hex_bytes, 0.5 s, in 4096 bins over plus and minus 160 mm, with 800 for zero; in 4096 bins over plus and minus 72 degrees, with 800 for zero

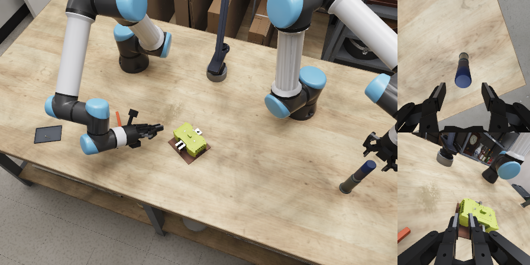R -181 1093 663, 77 42 49, 64 -46 -61, 16. L 574 955 453, 0 100 0, 65 0 -76, 62. Camera 1221, -1 86 51, 100 1 0

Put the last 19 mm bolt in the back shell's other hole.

8433F43C18D76A44E4CFE7FC7FE800800800801463
